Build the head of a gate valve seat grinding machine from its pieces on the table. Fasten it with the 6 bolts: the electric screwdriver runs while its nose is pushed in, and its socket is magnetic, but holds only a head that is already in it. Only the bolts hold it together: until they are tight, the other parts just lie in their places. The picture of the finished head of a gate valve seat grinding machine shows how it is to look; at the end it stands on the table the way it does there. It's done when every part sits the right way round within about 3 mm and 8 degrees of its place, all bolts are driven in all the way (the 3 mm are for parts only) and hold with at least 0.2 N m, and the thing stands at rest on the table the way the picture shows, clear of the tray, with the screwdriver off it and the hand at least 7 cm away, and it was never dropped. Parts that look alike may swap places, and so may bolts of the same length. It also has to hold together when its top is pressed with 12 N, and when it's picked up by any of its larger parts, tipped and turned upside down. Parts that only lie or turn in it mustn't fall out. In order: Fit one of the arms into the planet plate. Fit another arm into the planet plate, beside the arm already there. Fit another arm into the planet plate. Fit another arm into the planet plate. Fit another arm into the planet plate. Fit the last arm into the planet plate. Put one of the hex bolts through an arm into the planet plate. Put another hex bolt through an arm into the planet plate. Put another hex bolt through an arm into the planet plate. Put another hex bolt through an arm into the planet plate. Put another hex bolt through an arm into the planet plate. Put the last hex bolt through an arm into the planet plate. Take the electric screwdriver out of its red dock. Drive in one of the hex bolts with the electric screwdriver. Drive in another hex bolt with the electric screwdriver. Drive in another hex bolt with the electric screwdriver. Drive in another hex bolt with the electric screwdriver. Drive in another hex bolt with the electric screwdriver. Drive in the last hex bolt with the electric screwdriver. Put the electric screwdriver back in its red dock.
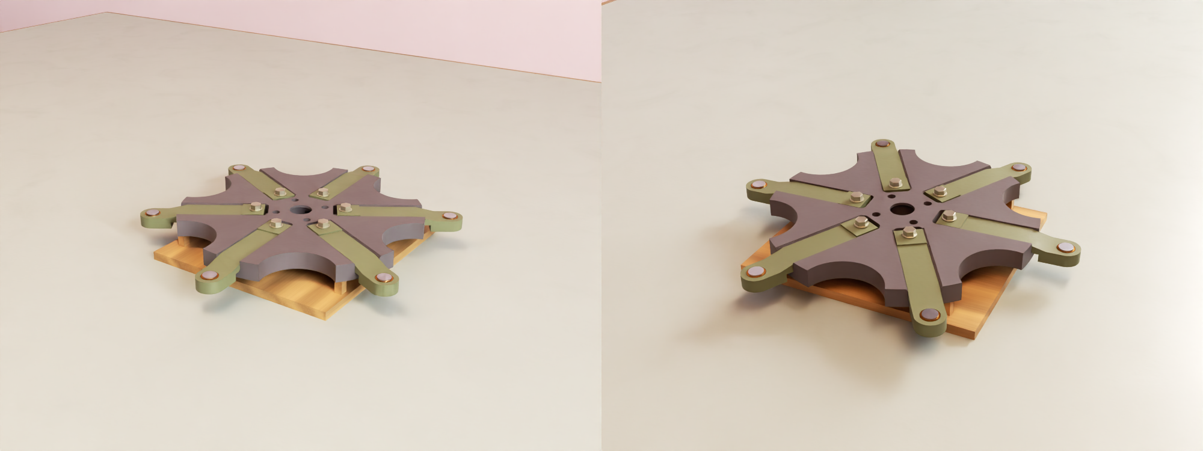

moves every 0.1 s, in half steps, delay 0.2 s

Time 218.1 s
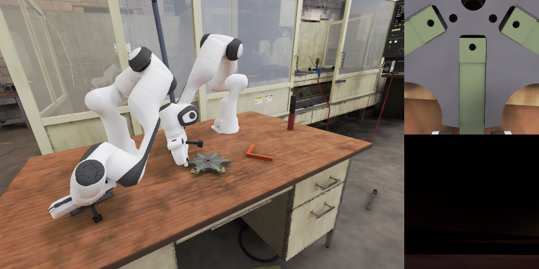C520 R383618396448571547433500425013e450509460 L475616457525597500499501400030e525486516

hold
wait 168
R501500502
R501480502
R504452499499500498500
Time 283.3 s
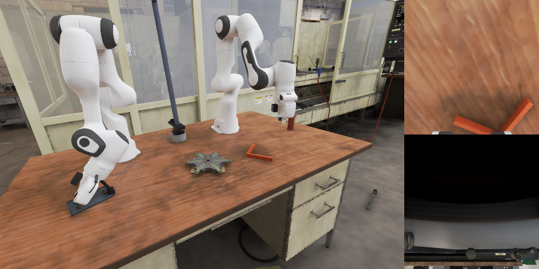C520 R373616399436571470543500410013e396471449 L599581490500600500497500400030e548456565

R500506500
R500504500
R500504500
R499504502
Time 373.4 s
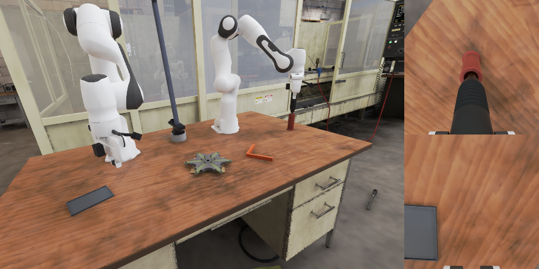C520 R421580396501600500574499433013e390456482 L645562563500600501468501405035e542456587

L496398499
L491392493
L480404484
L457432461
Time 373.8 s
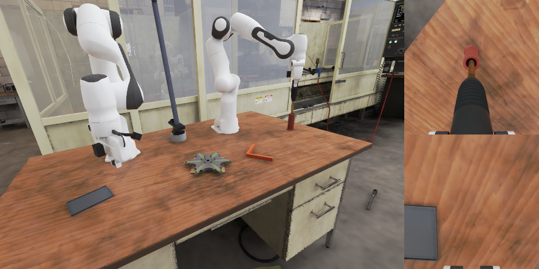C520 R421580396501600500574499433013e390456482 L645541563501600500468501405035e532457591

L434460440
L421480433e445516518
L418488436499502502500
L418492436498510501500
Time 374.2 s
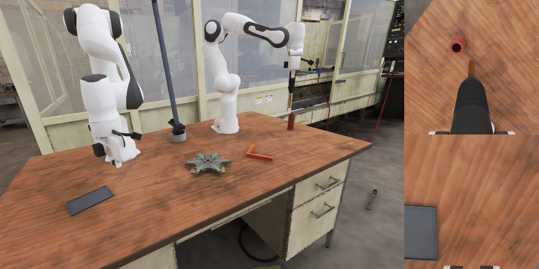C520 R421580396501600500574499433013e390456482 L632531552501600501468501405035e521460596

L419494434498518501500
L417498431500524500500e470520527
L413502430500528500500
L413506432499532502500
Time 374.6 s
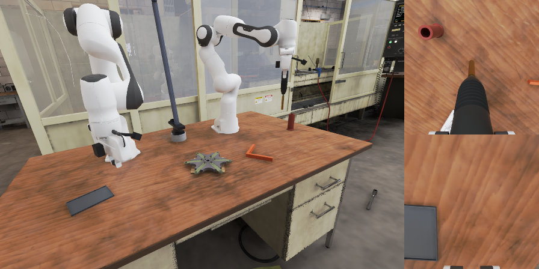C520 R421580396501600500574500433013e390456482 L614531538501600500458501409035e513464602

L413508432499534502500
L414510435499536502500e499512527
L415508439498538501500
L415508439498538501500
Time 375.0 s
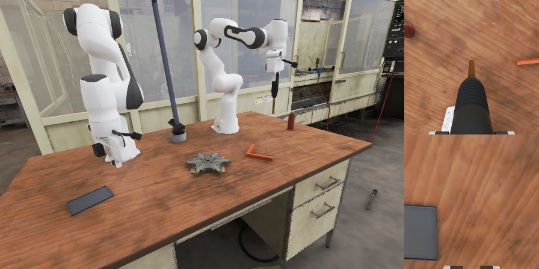C520 R421580396501600500574500433013e390457482 L596533524501600501437501423035e512467608

L414506437500538500500
L412506436500540500500e523496508
L411508438499542502500
L413510439499542502500
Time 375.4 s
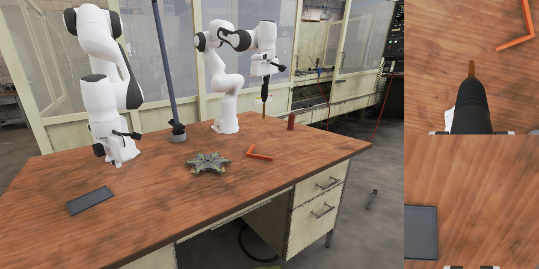C520 R421580396500600500574500433013e390456482 L577535511501600501417501444035e515468612

L413512439499540502500
L415514441498540501500e531482479
L412516443498540501500
L412518443499540502500
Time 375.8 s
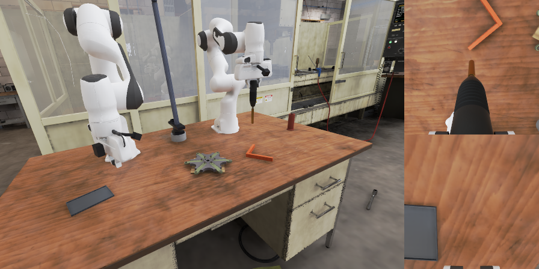C520 R421580396500600500574500433013e390456482 L559538498501600500404501471035e522464610

L410518442499540502500
L412516443499538502500e521478448
L412516443498536499500
L410520442498534501500
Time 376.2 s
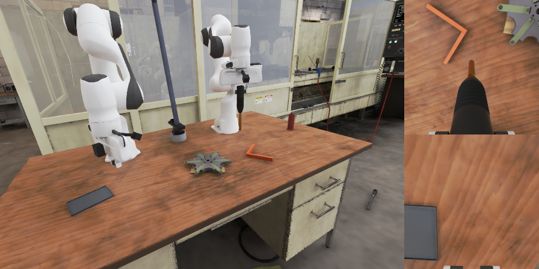C520 R421580396500600500574499433013e390456482 L540542486501600501400501500035e528460601

L408522443499532502500
L409526446499528502500
L412530449498524501500
L420536453498518501500
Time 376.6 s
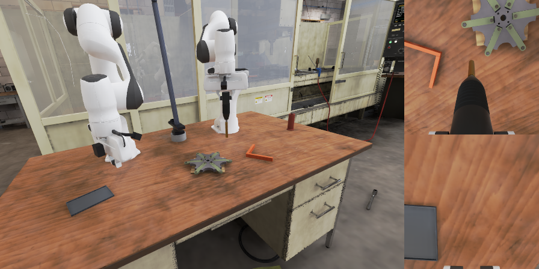C520 R421580396500600500574499433013e390456482 L521547474501600500403501523035e532456586

L433540459499510502500
L454542473499504502500
L473538484
L488528492
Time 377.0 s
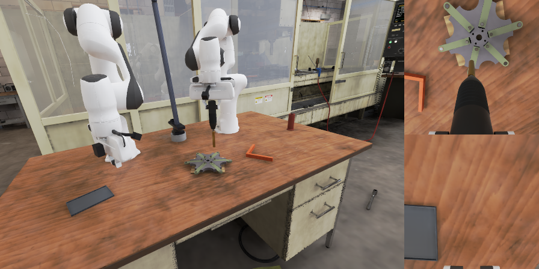C520 R421580396500600500574499433013e390456482 L507556466500600500405500532035e533456572

L497516497
L500506500
hold
hold
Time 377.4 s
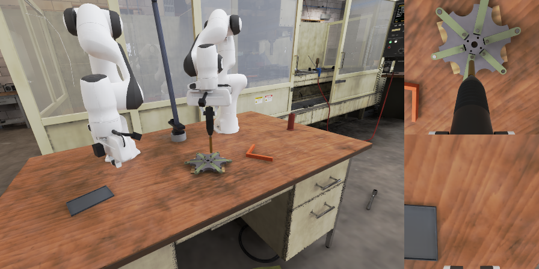C520 R421580396501600500574499433013e390456482 L505560465500600500405500532035e533456568

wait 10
L499500498
L499502496
L498506493
L496506493
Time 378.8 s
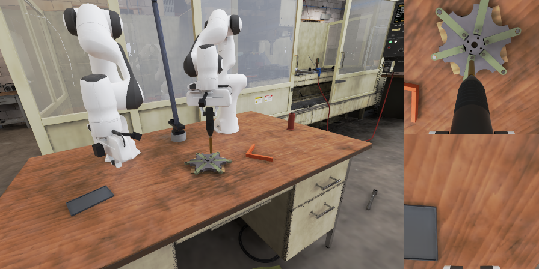C520 R421580396501600500574499433013e390456482 L505561464500600500405500532035e533456567

L496506493
L497506495
L501504498
L500502500
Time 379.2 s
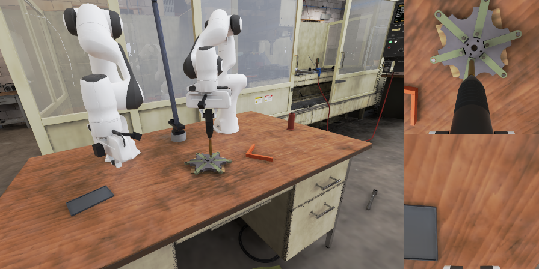C520 R421580396501600500574499433013e390456482 L504562463500600500405500532035e534457565

L500502500
L500504500
L501502502
L501502502
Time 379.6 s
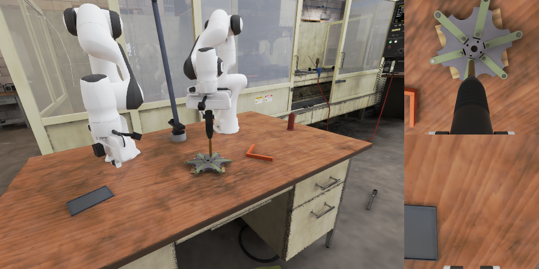C520 R421580396501600500574499433013e390456482 L504563463500600500405500532035e534457564

L500504500
L500504500
L500504500
L500506500
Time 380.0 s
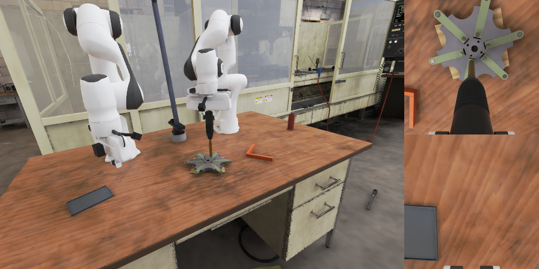C520 R421580396501600500574499433013e390456482 L505564463500600500405500532035e534457564

L500508500
L499508502
L499510502
hold
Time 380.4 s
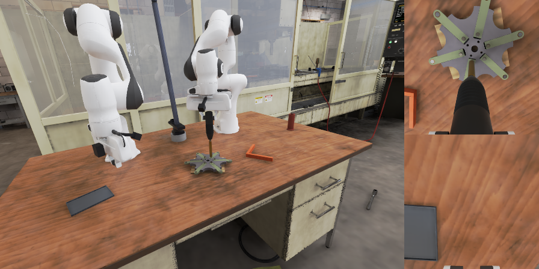C520 R421580396501600500574499433013e390456482 L505565463500600500405500532035e534457563

hold
L499508502500500500500
L500510500
hold
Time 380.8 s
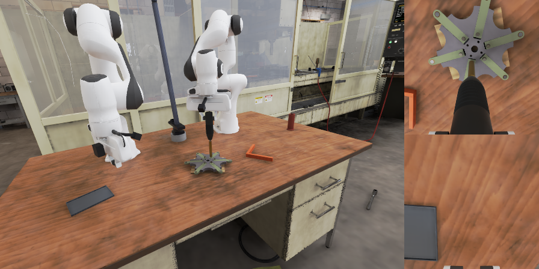C520 R421580396501600500574499433013e390456482 L504565463500600500405500532035e534457563

L501510502
L501510502
hold
hold
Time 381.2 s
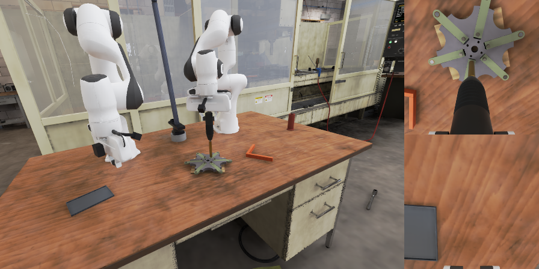C520 R421580396501600500574499433013e390456482 L505565463500600500405500532035e534457563

L499510502
hold
hold
hold
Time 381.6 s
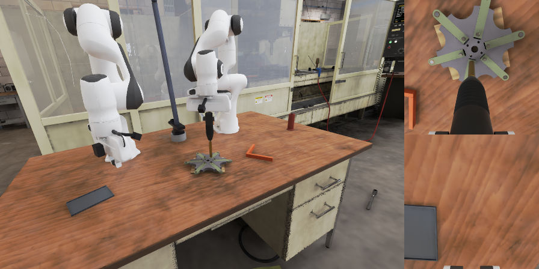C520 R421580396501600500574499433013e390456482 L504566463500600500405500532035e534457563

hold
hold
L501508502
hold
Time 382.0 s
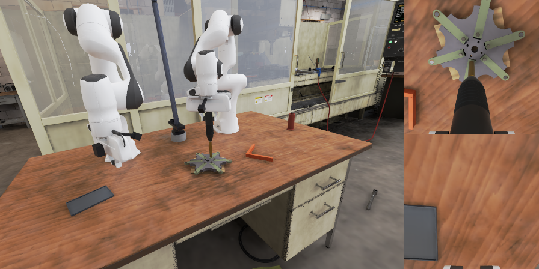C520 R421580396501600500574499433013e390456482 L504566463500600500405500532035e534457563

L501508502
hold
hold
hold
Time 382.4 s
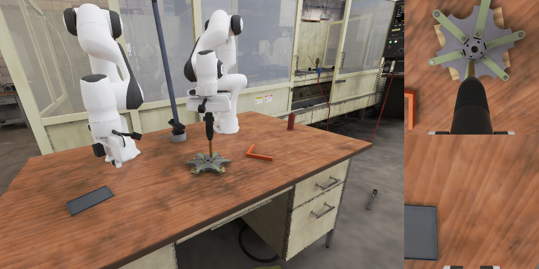C520 R421580396501600500574499433013e390456482 L505566463500600500405500532035e534457563

L500510500
hold
hold
L501508502
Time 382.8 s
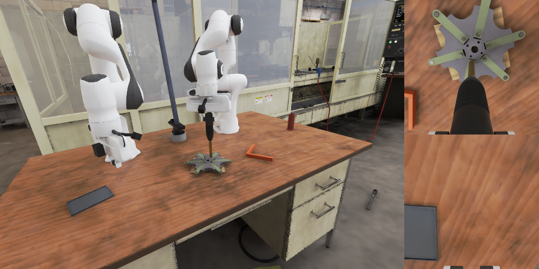C520 R421580396501600500574499433013e390456482 L504566463500600500405500532035e534457562

hold
hold
hold
hold
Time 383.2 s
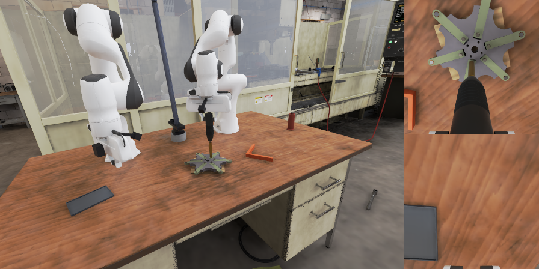C520 R421580396501600500574499433013e390456482 L505566463500600500405500532035e534457562

hold
hold
hold
hold
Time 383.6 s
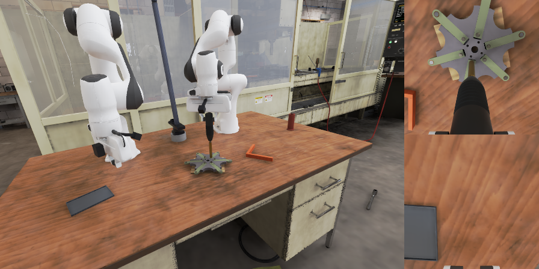C520 R421580396501600500574499433013e390456482 L505566463500600500405500532035e534457562

hold
hold
hold
hold
